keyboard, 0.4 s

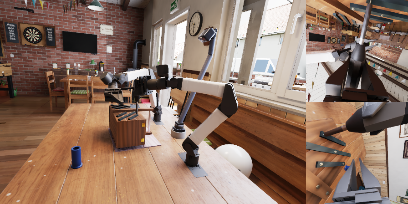R -155 229 861, 26 39 -88, 3 -92 -39, 14. L -79 180 881, -86 20 47, -48 0 -88, 34. Camera 483, 2 24 97, 100 -7 0

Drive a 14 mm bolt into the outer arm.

L> a1 f2 x11
